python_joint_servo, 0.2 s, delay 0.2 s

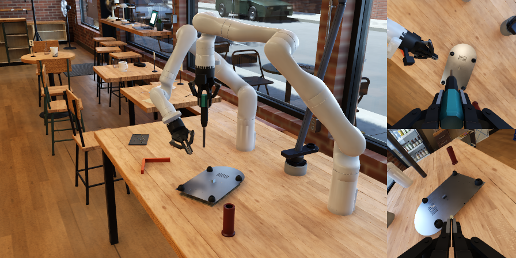R joints -27 46 -18 108 -44 58 113, 450 -196 881, -11 79 -61, 90 -18 -40, 2. L joints 35 40 -37 44 24 102 74, 429 -88 1128, 0 1 -100, -71 70 0, 27. Camera 1146 1254 1576, -42 -84 -35, -90 44 0
right.servo_j([-0.463, 0.803, -0.311, 1.883, -0.762, 1.009, 1.977])
right.gripper.move(0.002)
left.servo_j([0.618, 0.696, -0.646, 0.762, 0.413, 1.776, 1.298])
left.gripper.move(0.027)

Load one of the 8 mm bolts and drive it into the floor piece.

right.servo_j([-0.481, 0.886, -0.472, 1.913, -0.787, 0.923, 2.372])
right.gripper.move(0.000)
left.servo_j([0.619, 0.697, -0.646, 0.758, 0.413, 1.779, 1.298])
left.gripper.move(0.017)
